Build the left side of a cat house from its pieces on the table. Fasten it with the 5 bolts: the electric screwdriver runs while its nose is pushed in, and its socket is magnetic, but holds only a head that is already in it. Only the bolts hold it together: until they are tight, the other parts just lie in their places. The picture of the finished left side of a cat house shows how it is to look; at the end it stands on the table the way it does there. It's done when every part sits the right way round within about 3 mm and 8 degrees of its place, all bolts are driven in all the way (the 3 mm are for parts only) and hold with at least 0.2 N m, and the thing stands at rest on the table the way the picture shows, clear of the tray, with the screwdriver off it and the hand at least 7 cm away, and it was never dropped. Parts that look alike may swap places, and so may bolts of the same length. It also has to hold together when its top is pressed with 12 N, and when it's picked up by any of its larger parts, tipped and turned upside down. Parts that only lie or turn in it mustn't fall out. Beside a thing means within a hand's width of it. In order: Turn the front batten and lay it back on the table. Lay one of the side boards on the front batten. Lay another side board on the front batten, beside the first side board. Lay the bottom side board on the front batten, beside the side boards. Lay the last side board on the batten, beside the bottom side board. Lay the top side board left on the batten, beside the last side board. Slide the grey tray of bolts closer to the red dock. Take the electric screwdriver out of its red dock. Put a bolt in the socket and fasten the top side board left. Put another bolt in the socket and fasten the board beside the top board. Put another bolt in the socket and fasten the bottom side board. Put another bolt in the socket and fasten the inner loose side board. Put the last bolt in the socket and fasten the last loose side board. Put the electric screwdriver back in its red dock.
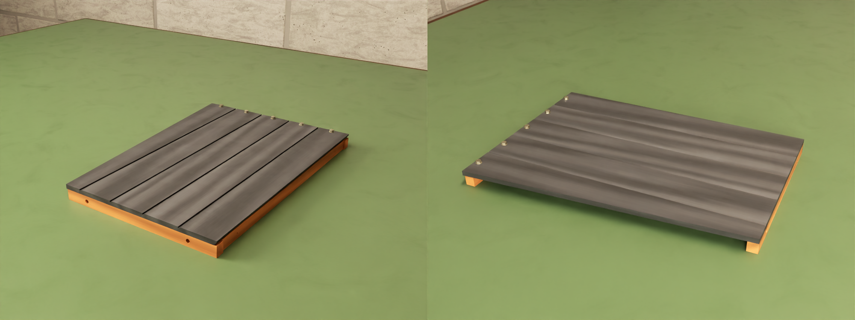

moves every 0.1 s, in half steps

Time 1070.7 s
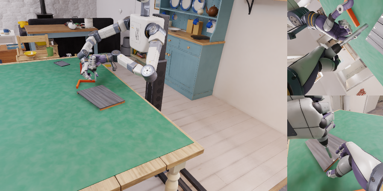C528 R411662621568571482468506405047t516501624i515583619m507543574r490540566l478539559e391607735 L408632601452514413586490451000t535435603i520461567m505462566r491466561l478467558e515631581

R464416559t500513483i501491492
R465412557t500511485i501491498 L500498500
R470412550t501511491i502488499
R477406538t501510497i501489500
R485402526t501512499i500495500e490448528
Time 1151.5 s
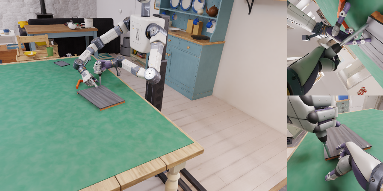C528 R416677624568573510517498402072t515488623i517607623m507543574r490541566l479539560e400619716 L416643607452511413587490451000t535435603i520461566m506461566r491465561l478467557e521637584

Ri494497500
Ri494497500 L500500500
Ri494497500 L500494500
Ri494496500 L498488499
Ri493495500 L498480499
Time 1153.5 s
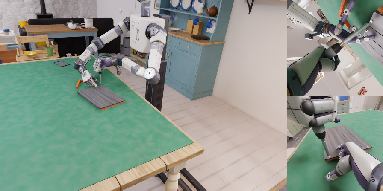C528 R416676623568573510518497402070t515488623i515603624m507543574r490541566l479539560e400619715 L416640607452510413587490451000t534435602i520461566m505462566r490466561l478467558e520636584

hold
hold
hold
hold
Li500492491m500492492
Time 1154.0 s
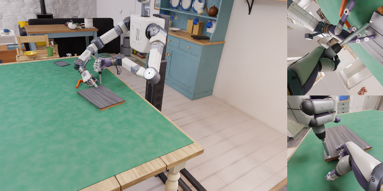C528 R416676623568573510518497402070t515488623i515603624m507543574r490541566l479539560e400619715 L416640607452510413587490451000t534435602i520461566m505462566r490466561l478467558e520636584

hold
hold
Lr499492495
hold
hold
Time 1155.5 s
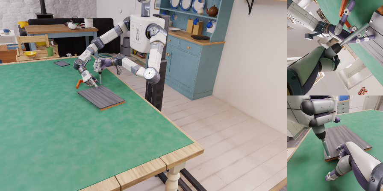C528 R416676623568573510518497402070t515488623i515603624m507543574r490541566l479539560e400619715 L416640607452510413587490451000t534435602i520461566m505461566r490466561l478467558e520636584

Lr499492496
hold
hold
hold
hold
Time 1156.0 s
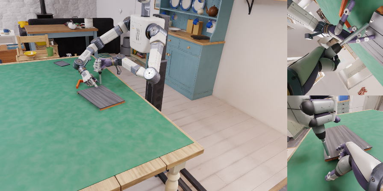C528 R416676623568573510518497402070t515488623i515603624m507543574r490541566l479539560e400619715 L416640607452510413587490451000t534435602i520461566m505461566r491465561l478467558e520636584

Lr499492495
hold
hold
hold
hold
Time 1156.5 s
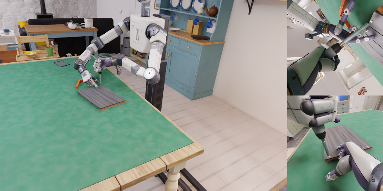C528 R416676623568573510518497402070t515488623i515603624m507543574r490541566l479539560e400619715 L416640607452510413587490451000t534435602i520461566m505461566r491465561l478467558e520636584

hold
hold
hold
hold
hold
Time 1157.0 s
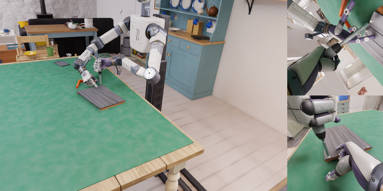C528 R416676623568573510518497402070t515488623i515603624m507543574r490541566l479539560e400619715 L416640607452510413587490451000t534435602i520461566m505461566r491465561l478467558e520636584

hold
hold
hold
hold
hold
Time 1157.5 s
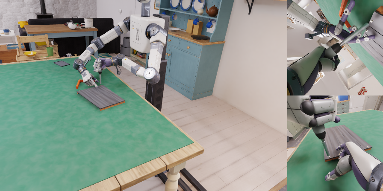C528 R416676623568573510518497402070t515488623i515603624m507543574r490541566l479539560e400619715 L416640607452510413587490451000t534435602i520461566m505461566r491465561l478467558e520636584

hold
hold
hold
hold
hold
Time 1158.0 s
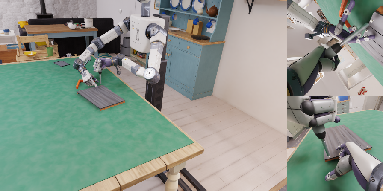C528 R416676623568573510518497402070t515488623i515603624m507543574r490541566l479539560e400619715 L416640607452510413587490451000t534435602i520461566m505461566r491465561l478467558e520636584

hold
hold
Ll500494491
hold
hold
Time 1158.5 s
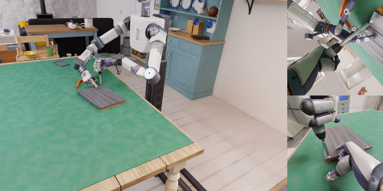C528 R416676623568573510518497402070t515488623i515603624m507543574r490541566l479539560e400619715 L416640607452510413587490451000t534435602i520461566m505462566r491465561l478467557e520636584

hold
hold
hold
Ll501493492
hold
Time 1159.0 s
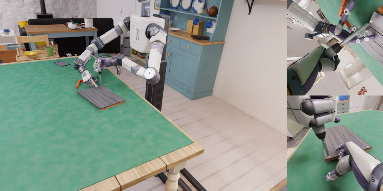C528 R416676623568573510518497402070t515488623i515603624m507543574r490541566l479539560e400619715 L416640607452510413587490451000t534435602i520461566m505462566r491465561l478467557e520636584

hold
hold
hold
hold
Ll500494492
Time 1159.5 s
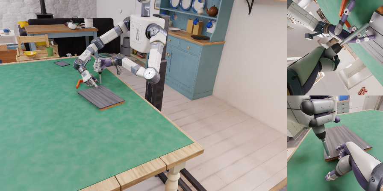C528 R416676623568573510518497402070t515488623i515603624m507543574r490541566l479539560e400619715 L416640607452510413587490451000t534435602i520461566m505462566r491465561l478467557e520636584

hold
Lr498492495
Ll500494493
hold
hold
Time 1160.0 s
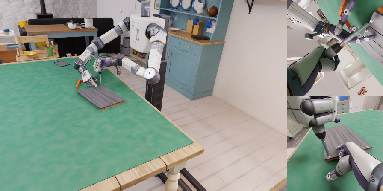C528 R416676623568573510518497402070t515488623i515603624m507543574r490541566l479539560e400619715 L416640607452510413587490451000t534435602i520461566m505462566r490466561l478467558e520636584

hold
hold
Lr499492495
hold
hold
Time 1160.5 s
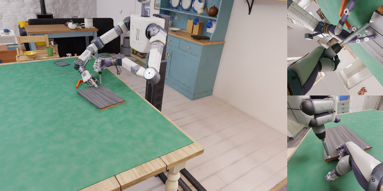C528 R416676623568573510518497402070t515488623i515603624m507543574r490541566l479539560e400619715 L416640607452510413587490451000t534435602i520461566m505462566r490466561l478467558e520636584

hold
hold
hold
hold
hold
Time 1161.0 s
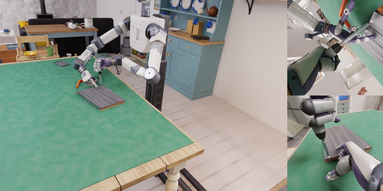C528 R416676623568573510518497402070t515488623i515603624m507543574r490541566l479539560e400619715 L416640607452510413587490451000t534435602i520461566m505462566r490466561l478467558e520636584

hold
hold
hold
hold
hold
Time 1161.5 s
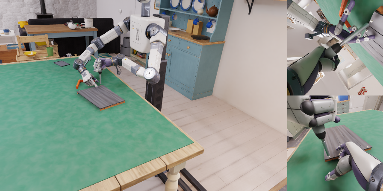C528 R416676623568573510518497402070t515488623i515603624m507543574r490541566l479539560e400619715 L416640607452510413587490451000t534435602i520461566m505462566r490466561l478467558e520636584

hold
hold
hold
hold
hold
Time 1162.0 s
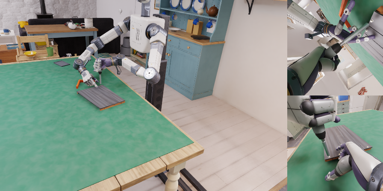C528 R416676623568573510518497402070t515488623i515603624m507543574r490541566l479539560e400619715 L416640607452510413587490451000t534435602i520461566m505462566r490466561l478467558e520636584

hold
hold
hold
Lr499492496l501493493
hold
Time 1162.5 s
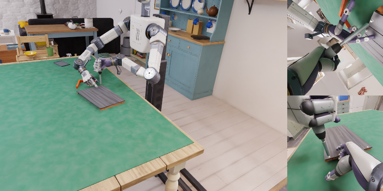C528 R416676623568573510518497402070t515488623i515603624m507543574r490541566l479539560e400619715 L416640607452510413587490451000t534435602i520461566m505462566r490466561l478467558e520636584

hold
hold
Ll500494492
Lr499492495
hold
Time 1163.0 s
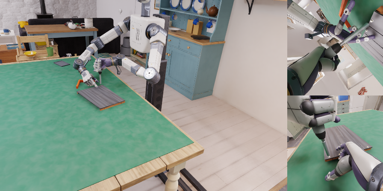C528 R416676623568573510518497402070t515488623i515603624m507543574r490541566l479539560e400619715 L416640607452510413587490451000t534435602i520461566m505461566r491465561l478466558e520636584

hold
Lm499492493
hold
hold
Re509512499
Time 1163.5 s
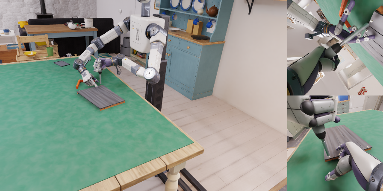C528 R416676623568573510518497402070t515488623i515603624m507543574r490541566l479539560e400619715 L416640607452510413587490451000t534435602i520461566m505461566r491465561l478467558e520636584

R499514506e517526501
Re524534499 Lm500492492l500494492
Re527536498
Re530534495
Re531534494
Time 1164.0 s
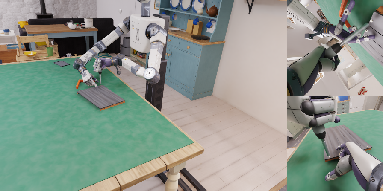C528 R416676623568572510518497402070t515488623i515603624m507543574r490541566l479539560e406627715 L416640607452510413587490451000t534435602i520461566m505461566r491465561l478467558e520636584

Re532532492
Re527526492
L498500499
hold
hold
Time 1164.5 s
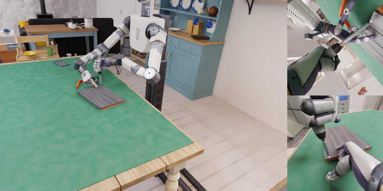C528 R416676623568572510517497402070t515488623i515603624m507543574r490541566l479539560e411632714 L416640607452510413587490451000t534435602i520461566m505461566r491465561l478467558e520636584

hold
hold
hold
hold
hold
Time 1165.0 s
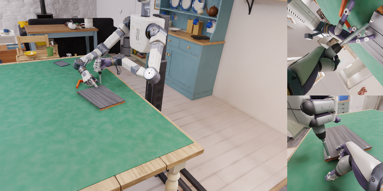C528 R416676623568572510517497402070t515488623i515603624m507543574r490541566l479539560e411632714 L416640607452510413587490451000t534435602i520461566m505461566r491465561l478467558e520636584

hold
hold
Ri497488502
Lr499492494
R499508506 L498492499
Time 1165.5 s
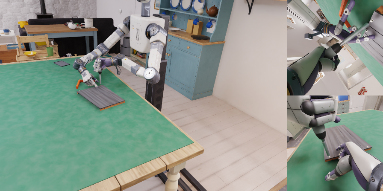C528 R416676623568572510517497402070t515488623i515603624m507543574r490541566l479539560e411632714 L416640607452510413587490451000t534435602i520461566m505461566r491465561l478467558e520636584

R499500506 L498482499
R499486506 L502466496e493486486
R500470504 L504452491500502500500
R499452502 L511436479500506500500
R500436500i502510499 L517428466502508501500i501492491
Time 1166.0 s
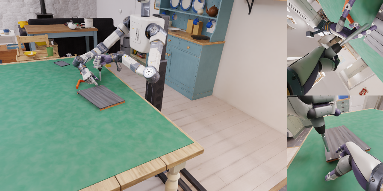C528 R416671624568573512517500402064t515488623i512591626m507543574r490541566l479539560e409631716 L417630605451510414586489450000t534435602i520461566m505461566r491466561l478467558e520632580

R500428500i503513498 L523420451502510501500m500492492r498492495
R502426501i503512497 L525420441500512500500
R495430511496500498500 L523424440500514500500e556412439
R491436527493500497500 L517428451502514501500
R480448546487502495500 L501436477502516501500
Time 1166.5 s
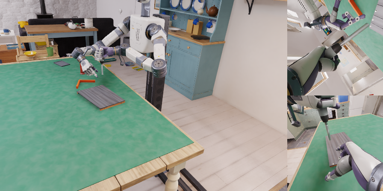C528 R416655625568573511517499402070t515488623i515602625m507543574r490541566l479539560e405628720 L422613594443510419581490442000t534435602i520461566m506461566r490466561l478467558e531613566

R474460565482504492500 L483448508501516498500
R467474584475506492500 L462464538501516498500
R462480595473508491500 L445474562500516500500
R459484600475510493500 L437480575500516500500
R462484599476512496500 L437482582500516500500r499492495
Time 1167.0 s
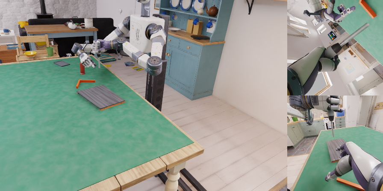C528 R407646646572569492511478403069t515488623i515601625m507543574r490541566l479539560e406632743 L412602602431510428571490430000t534435602i520461566m506461566r490466561l478467558e520611566

R464484600477514499500e525502604 L436486584502516501500
R464482600478516501500 L438492584502514501500i500492491
R463478602481520503500 L440502585500512500500r499492496e412512538
R465476602482522506500 L440508585500510500500
R464472604486526507500 L439514587501510498500
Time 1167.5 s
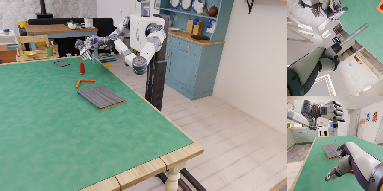C528 R397640670567567468496460408069t515488623i515601625m507543574r490541566l479539560e414631769 L396601624423509437563490423000t534435602i520461566m506461566r490465561l478467558e496615575

R466470605488528508500 L440518590501508498500
R466466605492532509500 L439520591500506500500m500493492
R469466604493532510500 L441522592502506501500
R469464604497534512500e559446597 L439522591502508501500m499492492
R469464604501534513500 L440522590501508498500
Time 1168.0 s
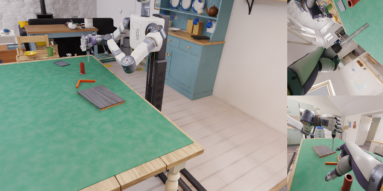C528 R388632696549569447476452415069t515488623i515601625m507543574r490541566l479539560e428621795 L380606646420509441558491419000t534435602i520461566m506461566r490465561l478467558e478621592

R470464600504534515500 L441520588501508498500e442498569
R469466598506534516500 L440518590500508500500i501493491m500492492
R470466596510534517500 L440518590500506500500e447490573
R471468594512532518500 L441520588503506499500e443468563
R472470592514530519500 L447516578503506499500r499492495e444448546
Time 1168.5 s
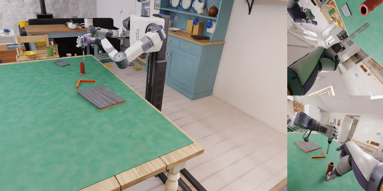C528 R380624718524577441460452422069t515488623i515601625m507543574r490541566l479539560e445614808 L366611667417509445554490417000t534435602i520461566m505461566r490465561l478467558e464618610

R472472590517530520500 L453514565500506500500e449440537
R471474588519528521500 L467510547e464454528
R472476586519526521500 L479506530501504498500
R470480585519524521500 L490504513e491486507
R471482583521524522500
